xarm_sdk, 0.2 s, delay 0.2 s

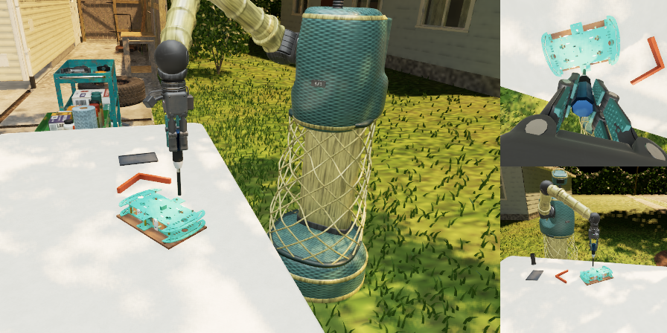R 901 -164 233, 0 0 -100, -65 -76 0, 26. Base. Camera 1685 487 599, -81 -43 -40, -48 88 3
arm.set_servo_cartesian([900.7, -163.6, 232.8, -180.0, 0.4, -40.5])
arm.set_gripper_position(196)
base.move(0.0, 0.0, 0.0)

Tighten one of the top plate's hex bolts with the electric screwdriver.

arm.set_servo_cartesian([906.9, -170.4, 224.7, -180.0, 0.3, -40.5])
arm.set_gripper_position(0)
